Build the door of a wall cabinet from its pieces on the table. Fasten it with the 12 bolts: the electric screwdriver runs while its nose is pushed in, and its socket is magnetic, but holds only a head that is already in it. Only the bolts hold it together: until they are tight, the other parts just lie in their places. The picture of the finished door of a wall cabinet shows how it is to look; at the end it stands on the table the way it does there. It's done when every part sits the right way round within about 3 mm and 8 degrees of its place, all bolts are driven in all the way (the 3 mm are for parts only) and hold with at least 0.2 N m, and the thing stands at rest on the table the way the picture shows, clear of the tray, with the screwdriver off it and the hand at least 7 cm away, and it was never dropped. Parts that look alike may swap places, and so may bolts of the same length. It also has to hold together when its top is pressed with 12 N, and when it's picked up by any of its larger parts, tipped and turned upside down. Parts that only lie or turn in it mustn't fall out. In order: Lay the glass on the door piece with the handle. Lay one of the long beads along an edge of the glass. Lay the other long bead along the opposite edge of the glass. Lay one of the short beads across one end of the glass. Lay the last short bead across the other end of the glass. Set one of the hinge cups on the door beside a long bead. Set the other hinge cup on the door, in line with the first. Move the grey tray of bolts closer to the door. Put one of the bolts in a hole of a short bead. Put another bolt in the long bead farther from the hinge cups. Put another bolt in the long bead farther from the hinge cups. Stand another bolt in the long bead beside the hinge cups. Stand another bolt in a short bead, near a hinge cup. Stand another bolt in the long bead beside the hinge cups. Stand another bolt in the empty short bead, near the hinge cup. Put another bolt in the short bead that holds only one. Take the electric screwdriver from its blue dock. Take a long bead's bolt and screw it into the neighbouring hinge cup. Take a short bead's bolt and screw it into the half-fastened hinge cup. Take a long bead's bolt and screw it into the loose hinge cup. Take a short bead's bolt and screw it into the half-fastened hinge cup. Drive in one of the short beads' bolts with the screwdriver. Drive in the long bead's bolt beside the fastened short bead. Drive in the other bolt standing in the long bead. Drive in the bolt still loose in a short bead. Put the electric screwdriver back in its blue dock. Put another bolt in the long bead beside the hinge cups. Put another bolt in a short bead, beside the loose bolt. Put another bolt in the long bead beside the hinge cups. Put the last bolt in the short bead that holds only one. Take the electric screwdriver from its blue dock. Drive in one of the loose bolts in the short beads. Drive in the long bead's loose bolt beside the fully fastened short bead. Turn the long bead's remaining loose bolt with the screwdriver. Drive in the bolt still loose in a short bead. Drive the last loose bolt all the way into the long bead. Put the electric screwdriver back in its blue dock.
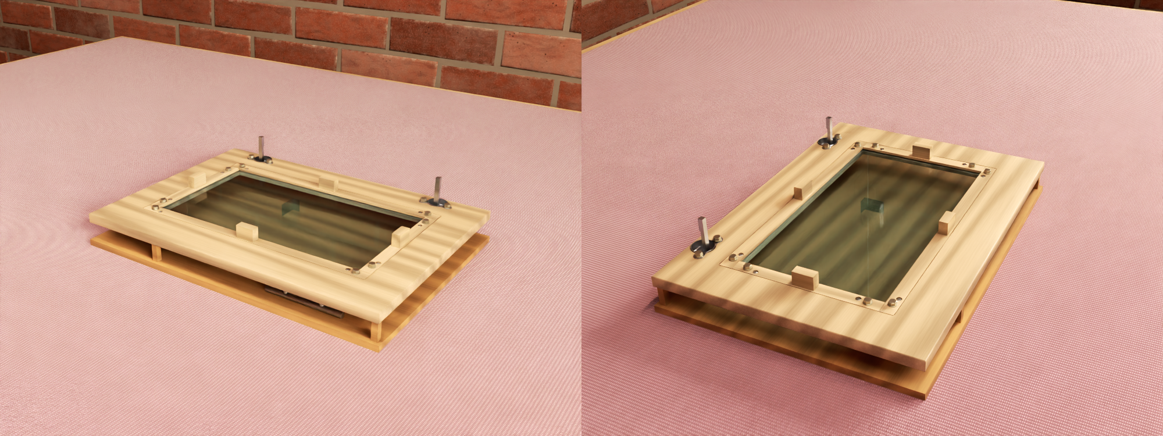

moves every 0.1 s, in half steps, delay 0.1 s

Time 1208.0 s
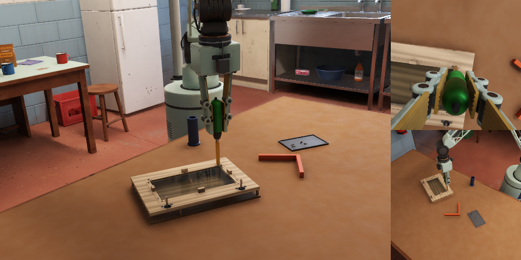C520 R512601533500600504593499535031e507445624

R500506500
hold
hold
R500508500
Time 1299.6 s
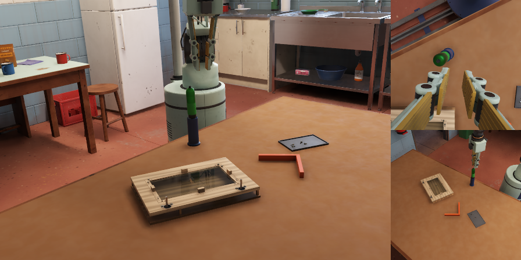C520 R507566595496600504598503519018e504415690

R596502480497528497500
R597518482496528495500
R596530485496528495500
R594540485496528495500
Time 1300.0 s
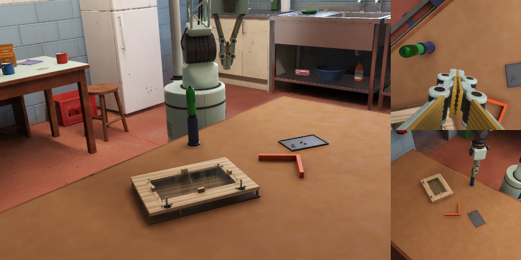C520 R530568590495600502600505495000e512416684

R591548484496528495500
R585554484496526495500
R578560483496524493500
R572564489496522493500
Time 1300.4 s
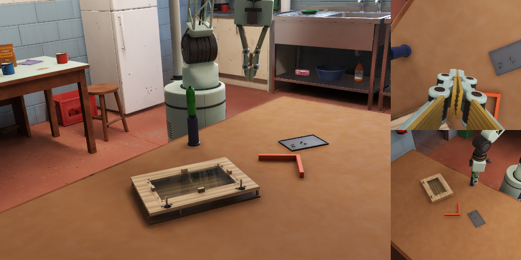C520 R546578587495600501597505478000e519419676

R569568492496522495500
R570574490494522495500
R569578486494520495500
R564578485496518495500
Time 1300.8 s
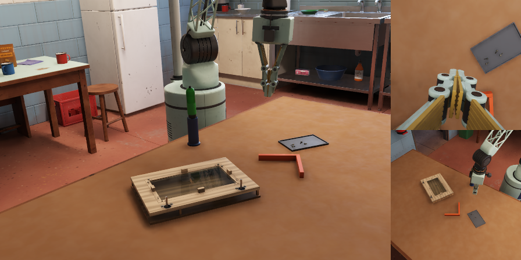C520 R563595584495600499592504460000e532426661

R561580486496518495500
R555580490496518495500
R550580494496518495500
R550582492496516495500
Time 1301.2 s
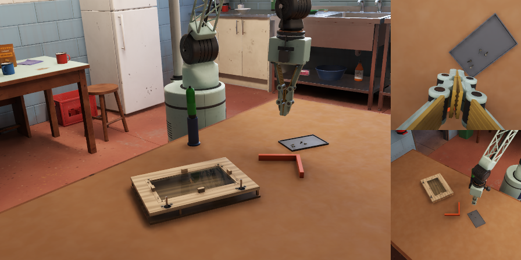C520 R574609582495600498586503449000e541433652

R547582490494514495500
R541580492497512497500
R531568493497510497500
R517546495
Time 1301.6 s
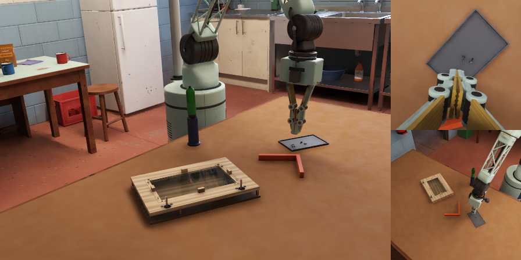C520 R583626580495600497580502441000e552443641

R506524498
R499510498
hold
R498500501499502498500
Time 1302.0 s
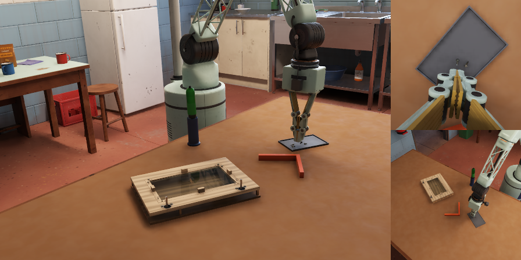C520 R585631579496600496580501440000e556447637

hold
hold
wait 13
R503502503
R509504508
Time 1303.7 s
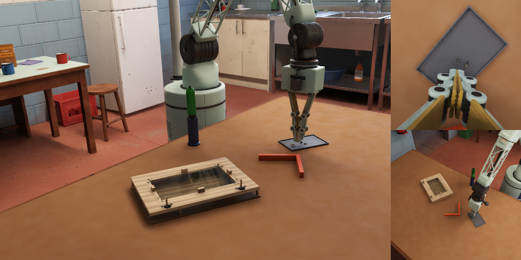C520 R584631579497600496579500439000e555447637

R510506514
R511506516
R508506512
R504506507
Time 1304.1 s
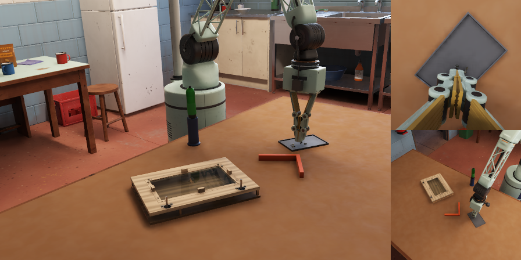C520 R586632582497600496579500439000e557447638

R503506503
R502506501
R500504500
R499504498
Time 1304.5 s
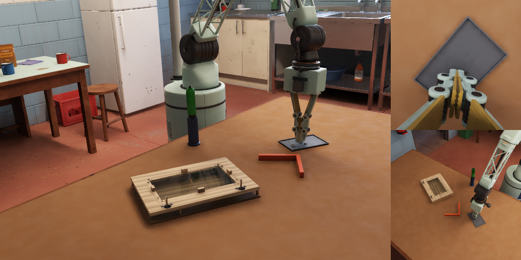C520 R587634583497600496579500439000e558447637

R500504500
R500504500
R500502500
hold
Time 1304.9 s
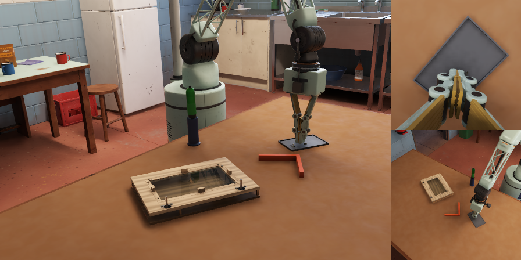C520 R587634583497600496579500439000e558448637

hold
hold
hold
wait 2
R501502502
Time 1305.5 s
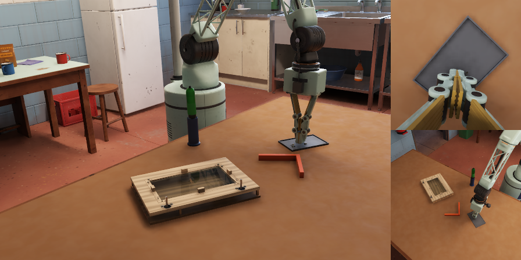C520 R587634583497600496579500439000e558448637

R504500505
R505500509
R505500509
R504500505
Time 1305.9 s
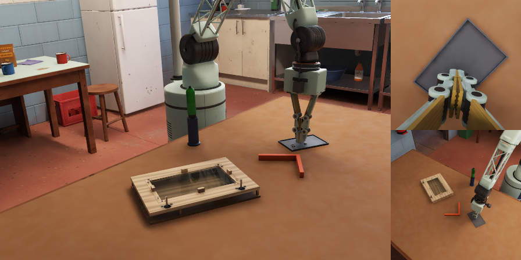C520 R588634584497600496579500439000e559448637

R500500500
hold
hold
hold
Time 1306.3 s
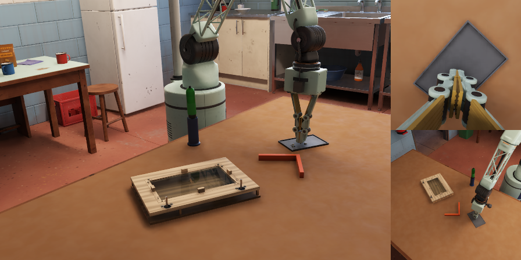C520 R588634584497600496579500439000e559448638

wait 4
R500498500
R500492500500500500514
R494490495500500500510
R489490491
